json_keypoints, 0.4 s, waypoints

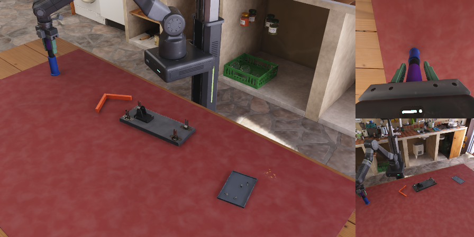R 629 -238 139, 1 0 -100, -44 90 0, 48. Base. Camera 938 1596 971, -40 -70 -59, -87 50 0
{"arm": {"points": [627.9, -238.4, 258.7, 643.7, -268.7, 138.7, 614.0, -207.5, 138.6]}, "base": [0.0, 0.0, 0.000]}

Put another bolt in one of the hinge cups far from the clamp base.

{"arm": {"points": [628.9, -239.7, 398.2, 644.6, -269.9, 278.2, 615.0, -208.8, 278.2]}, "base": [0.1, 0.0, 0.000]}
